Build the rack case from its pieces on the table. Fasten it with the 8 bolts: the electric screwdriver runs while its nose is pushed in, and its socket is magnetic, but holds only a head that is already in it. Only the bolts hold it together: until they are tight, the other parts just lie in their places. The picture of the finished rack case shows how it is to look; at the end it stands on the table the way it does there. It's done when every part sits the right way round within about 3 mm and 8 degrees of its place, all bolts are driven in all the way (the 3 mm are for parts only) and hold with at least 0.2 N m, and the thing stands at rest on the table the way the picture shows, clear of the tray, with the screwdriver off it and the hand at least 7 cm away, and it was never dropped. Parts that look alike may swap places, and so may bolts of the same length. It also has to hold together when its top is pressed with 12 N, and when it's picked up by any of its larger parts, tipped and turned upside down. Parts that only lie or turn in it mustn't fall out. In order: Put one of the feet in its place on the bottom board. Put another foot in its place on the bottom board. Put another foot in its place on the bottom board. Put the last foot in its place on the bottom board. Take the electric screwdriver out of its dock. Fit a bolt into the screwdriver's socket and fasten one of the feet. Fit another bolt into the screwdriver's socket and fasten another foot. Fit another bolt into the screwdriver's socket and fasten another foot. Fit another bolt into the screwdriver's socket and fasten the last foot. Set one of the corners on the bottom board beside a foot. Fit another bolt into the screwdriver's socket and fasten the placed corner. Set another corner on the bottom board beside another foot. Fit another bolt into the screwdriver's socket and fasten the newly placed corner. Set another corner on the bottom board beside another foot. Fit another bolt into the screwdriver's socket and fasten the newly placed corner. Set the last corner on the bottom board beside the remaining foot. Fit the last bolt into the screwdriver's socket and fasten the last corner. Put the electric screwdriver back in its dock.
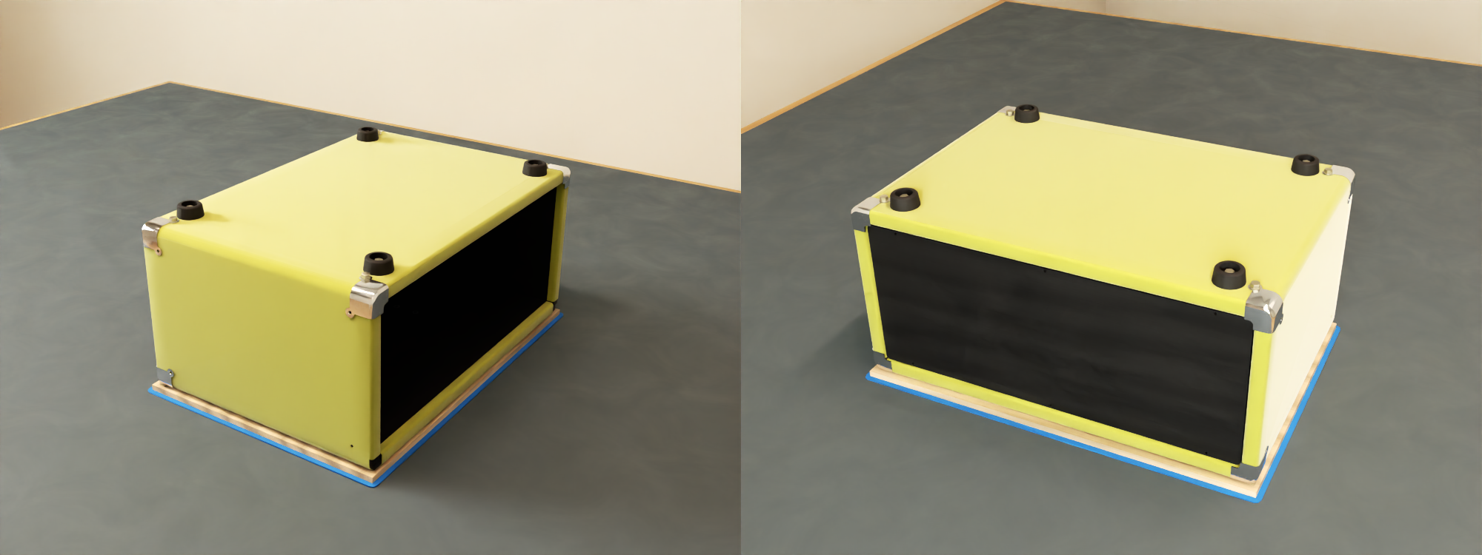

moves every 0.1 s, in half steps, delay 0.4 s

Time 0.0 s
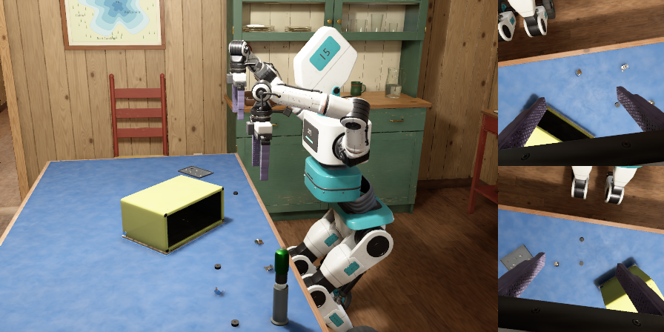C520 R489627758503600498517498401128e520596817 L508652641500600502516502401128e583598637

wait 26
R500498500 L500498500
R500492500 L500492500
R500480500e500480500 L500480500e500480500
R500468500e499464503 L500468500e501464497
R500458500e497454503 L500458500e501454497
R500450500e499448503 L500450500e500448500
R500442500e498440501 L500442500e500440500
R500436500e497432503 L500436500e500432496
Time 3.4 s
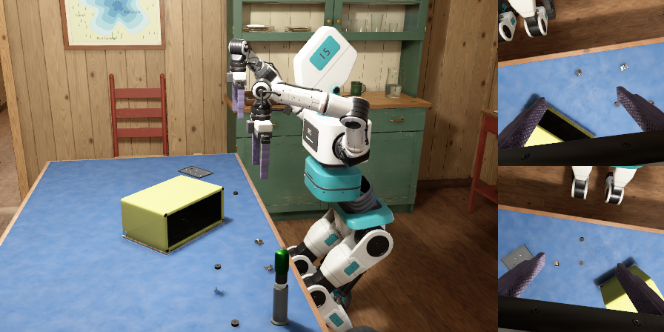C520 R489624758503600498517498401128e520592817 L508649641500600502516502401128e583593637

R500432500e493426505 L500432500e501426493
R499432498e488420507 L500432500e501420487
R499432498e481418512 L500434500e501418482
R499436498e477418517 L500436500e501416478
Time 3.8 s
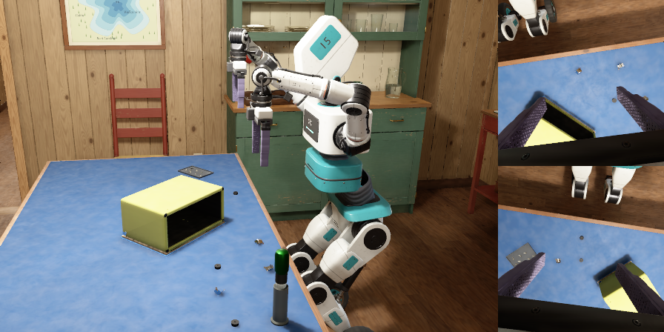C520 R489612758503600498517497401128e522580816 L509637641500600502516502401128e583582638

R499442498e469420520 L498442501e501418471
R499450498e464426522 L498452501e502422469
R499458498e462434523 L498462501e503428466
R499470498e461446521 L499472498e503440466
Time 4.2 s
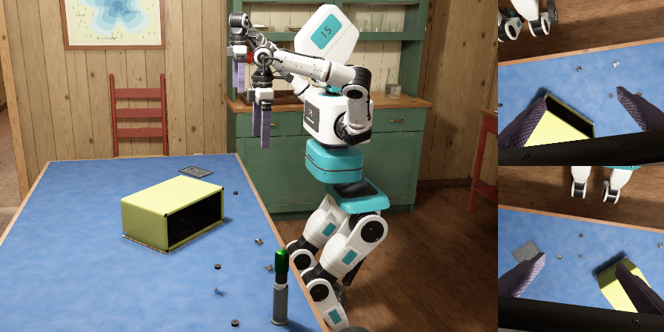C520 R490597758502600497517496402128e525567814 L509622641500600502516502401128e583569641

R499484498e463460520 L499484498e501456467
Re469474518 L498496501e501472471
Re480484513 Le500482480
hold
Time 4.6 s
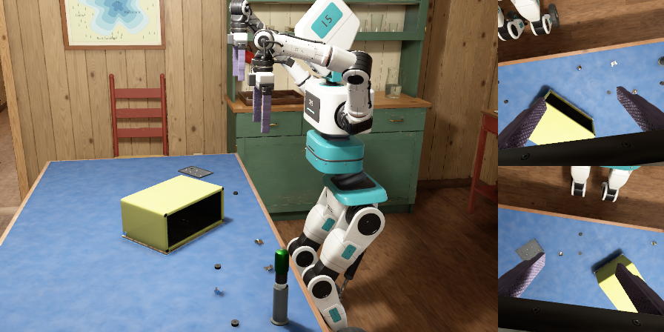C520 R490587758502600497517496402128e524558815 L509612641499600502516502401128e583560640

hold
hold
hold
R500498500
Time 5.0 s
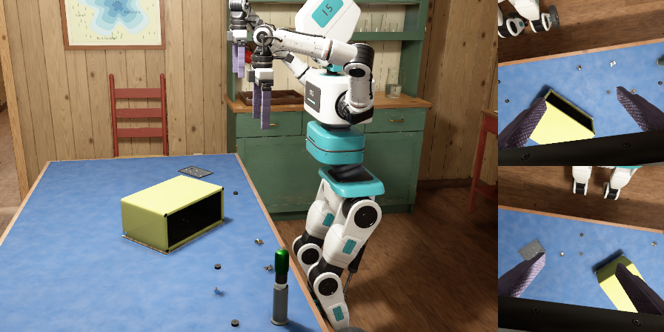C520 R489586757503600498517498401128e520554817 L508611641500600502516502401128e583556637

hold
hold
hold
hold
hold
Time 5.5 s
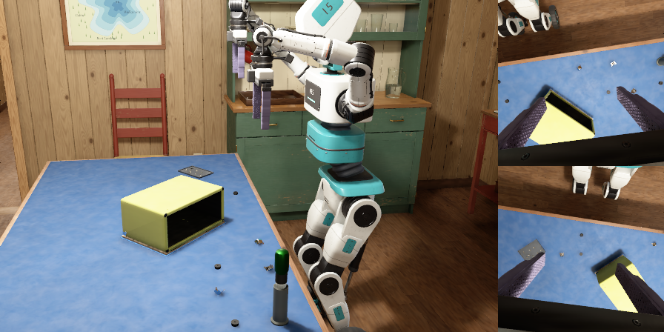C520 R489586758503600498517498401128e520555817 L508611641500600502516502401128e583556637

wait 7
R502502495497500497500
R506506484491502495500
R510510472485506491500
R516512462481508486500
R521510454477508482500
R527506442471510478500
R533502436467516473500e484524518
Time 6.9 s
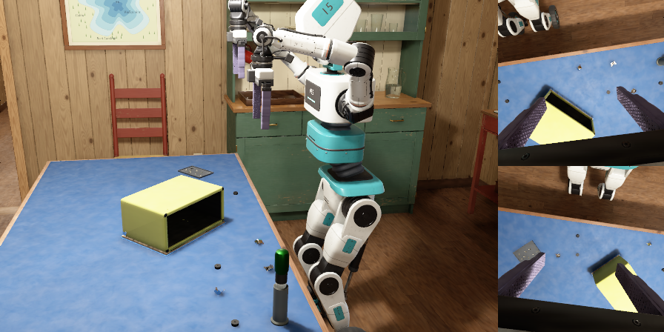C520 R491587754507599492515491401128e519556818 L508610641500600502516502401128e583556637

R538492431463520466500
R543478429461522456500
R545462428459524446500
R543442429458528438500
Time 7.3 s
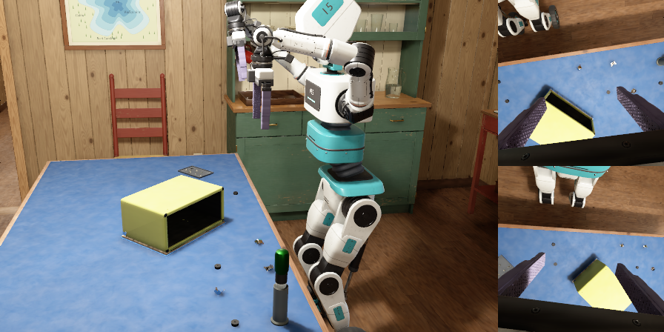C520 R497589742521593470503469405128e516561820 L508611641500600502516502401128e583556637

R538422438458532429500e481546532
R526402449461532419500
R508386464465530408500
R487374480467528399500
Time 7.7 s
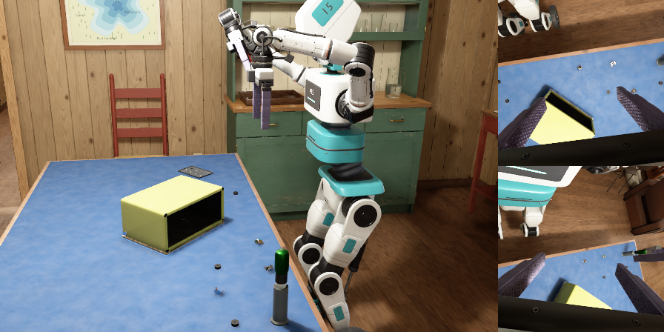C520 R506582727544566440469448420128e510570824 L508611641500600502516502401128e583556637

R462372497470524391500
R435378515471520384500
R411392530474514379500
R389418540477508377500
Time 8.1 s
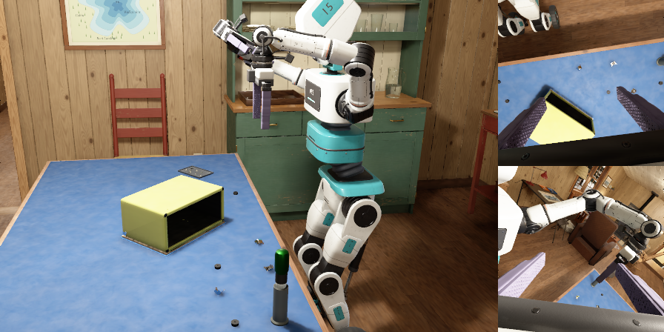C520 R509559719554512417422469445128e507582831 L508611641500600502516502401128e583556637

R373452540481502375500
R365494536485496374500e505568526
R368536527488492372500
R380578515494490376500
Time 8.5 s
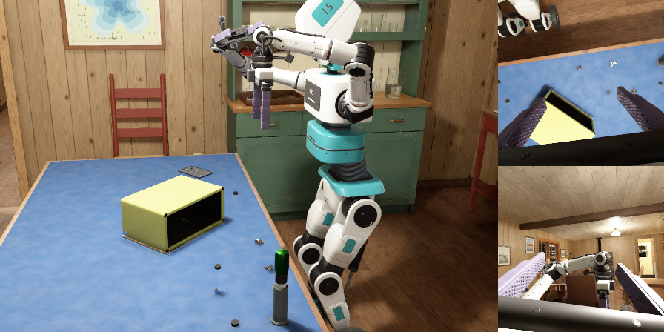C520 R492536724528457414419537455128e505597838 L508610641500600502516502401128e583556637

R399616498500488380500
R423644483506488384500
R449664472511488390500e509548507
R470674467519488398500e507540501
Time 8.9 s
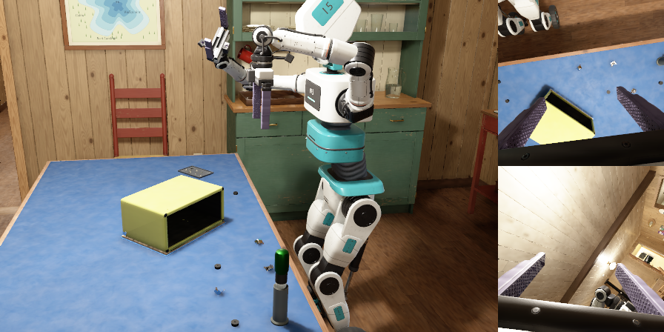C520 R465542730482446418485584448128e507611843 L508611641500600502516502401128e583556636

R488674466525490406500
R504666468531494415500
R509658476536498421500e492500482
R510642487538502431500
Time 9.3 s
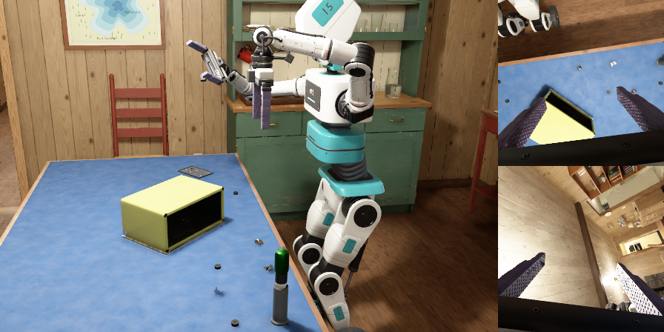C520 R452576725457481412559568457128e509622845 L509611641500600502516502401128e583557637

R508628499540504441500
R506612508542508447500
R506596519543512453500
R506580528543514459500
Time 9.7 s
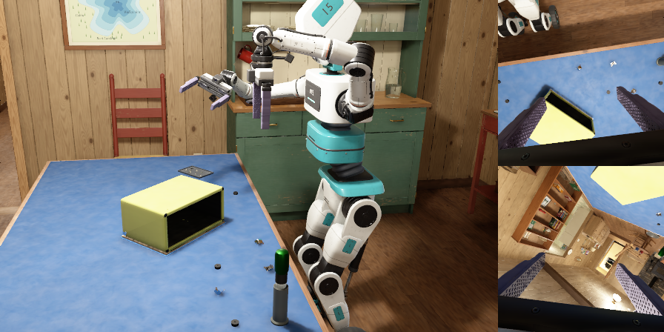C520 R452610719462529412590531471128e508623841 L508610641500600502516502401128e583556637

R505566537544514466500
R506552543541516469500
R509538546538516473500
R510528548538516477500
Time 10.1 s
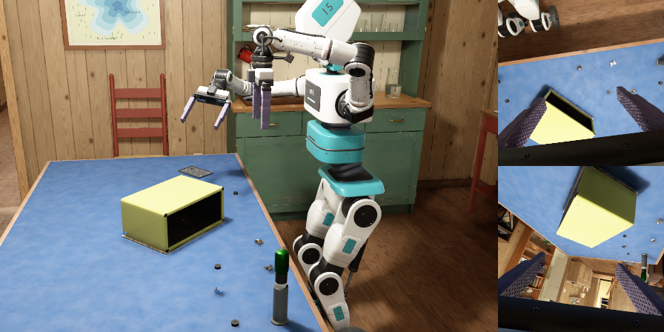C520 R453631722473566430595506469128e504616834 L508611641500600502516502401128e583556637

R512518547535516480500
R512510543530516483500
R511506541526514484500
R510502537523512488500
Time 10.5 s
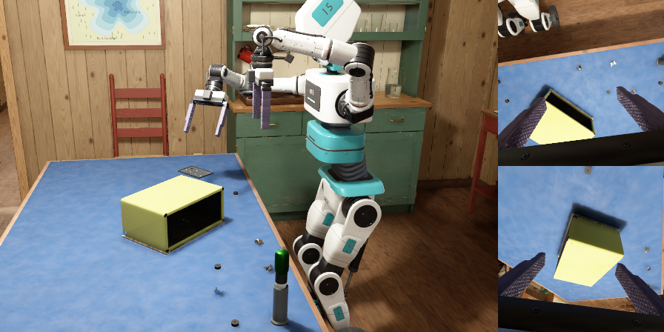C520 R455640732482588456591497458128e502608826 L508610641500600502516502401128e583556637

R510498533520510491500
R509496526517508493500
R508496518512506493500
R506498513508504494500
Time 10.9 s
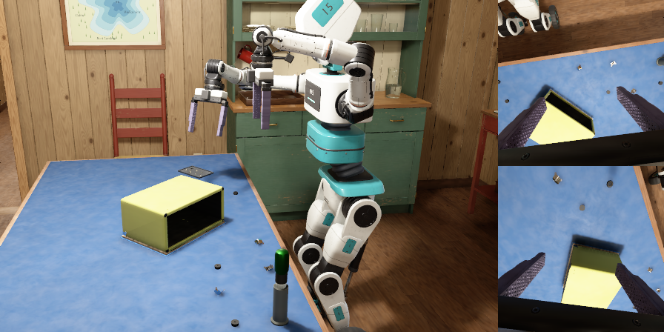C520 R457642741489596476585496447128e501602821 L508610641500600502516502401128e583556637

R501500508506502498500
hold
hold
hold
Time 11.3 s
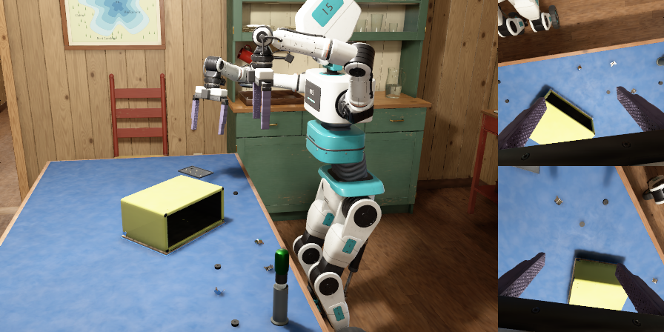C520 R459641745494599486582497443128e501599818 L508610641500600502516502401128e583556637

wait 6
R500500500500500500460
R500510500498500501460
R500524500498500501460
R500546500497502503500 L500500500
R502566499493502505500
R502584499492500506460
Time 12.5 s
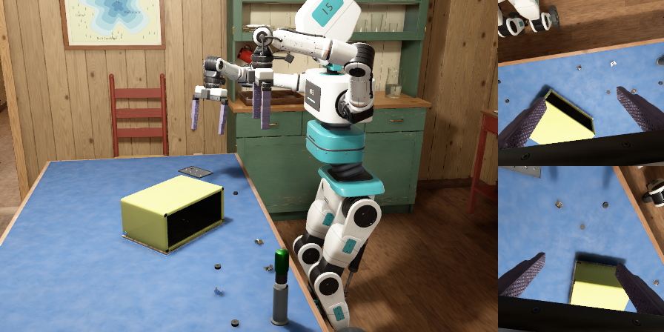C520 R458642745493599487582498443128e501600818 L508610641500600502516502401128e583556637

R499598503490500507460
R499606503488500507460
R501606502487500510460
R500604500487500510463
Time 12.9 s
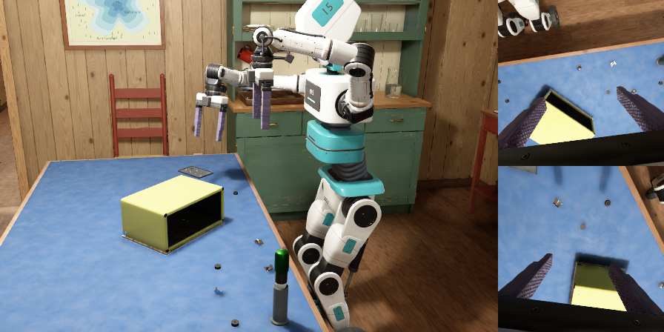C520 R459653745490598483582498442088e501608824 L509611641500600502516502401128e583556637

R499604498488500507500
R499596498490500507500e520546520
R497582499490500507500
R497558499493500505500
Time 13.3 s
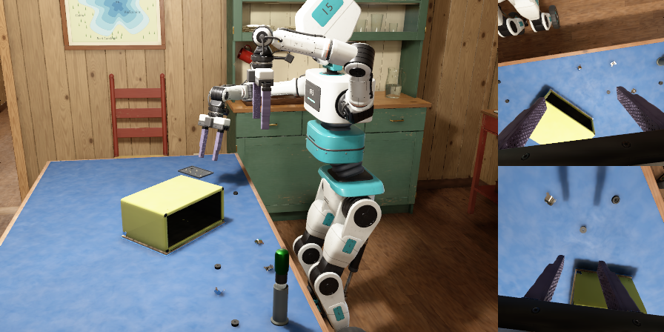C520 R459676746484595475582498442039e505623832 L508610641500600502516502401128e583556637

R500540500495500504500
R499520498
hold
R500498500
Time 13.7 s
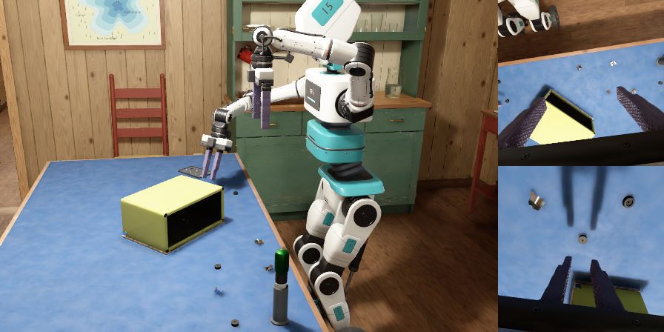C520 R458696746480592468582498442034e509632835 L508610641500600502516502401128e583556636

hold
hold
R500500500
hold
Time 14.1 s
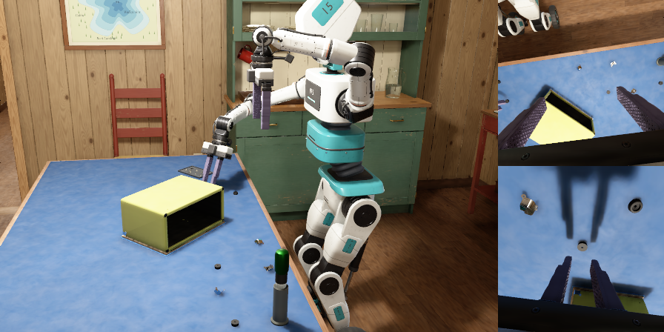C520 R458700746478592466582498442034e509634836 L509611641500600502516502401128e583556636

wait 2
R500504500
R499510498
R499520498
R499528498
R499534498
R497534497
R497526499
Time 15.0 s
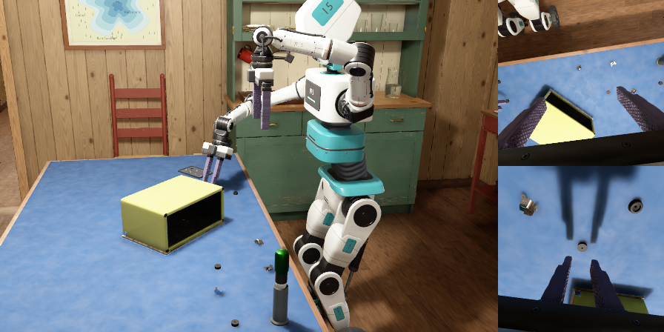C520 R458701745478592466582498442034e510635835 L509610641500600502516502401128e583556637

R500518500
R500512500500498500500
R500508500
hold
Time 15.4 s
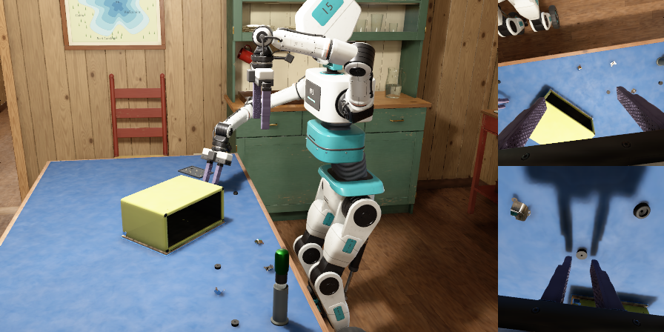C520 R458708745479592466582498442034e511638833 L508610641500600502516502401128e583556637

R500502500
R500500500500500500495
hold
R500500500500500500495
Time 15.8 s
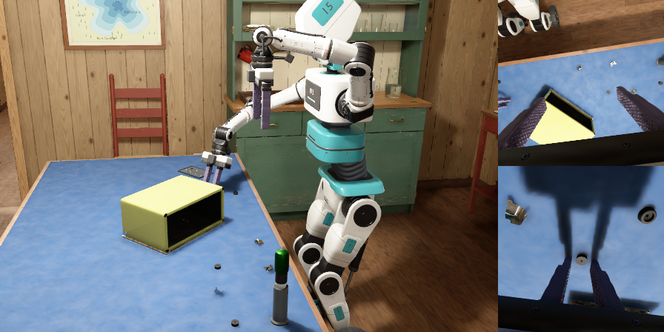C520 R458711745479592466582498443034e511638833 L508611641500600502516502401128e583556637

hold
hold
R500500500500500500495
hold
R500500500500500500495
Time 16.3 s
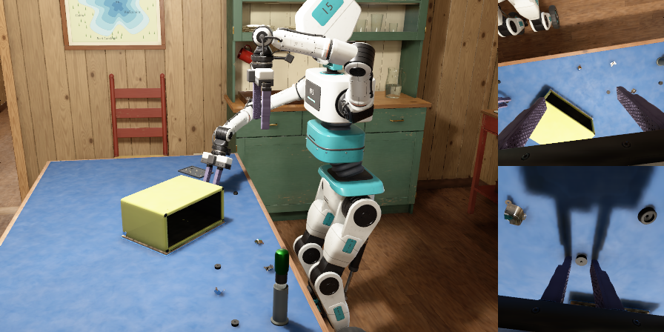C520 R458711745479592466582498443029e511639833 L509611641500600502516502401128e583556637

hold
R500500500500500500495
hold
R500500500500500500495
hold
